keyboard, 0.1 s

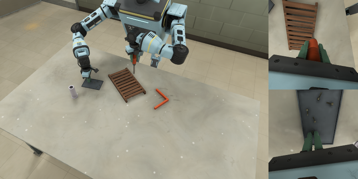R -356 1102 1029, -1 100 0, -7 0 -100, 8. L 0 904 1047, 0 100 0, 92 0 40, 30. Base. Camera 1118, 0 76 65, 100 0 0

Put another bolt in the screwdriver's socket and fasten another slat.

R> a1 x8 L> x29
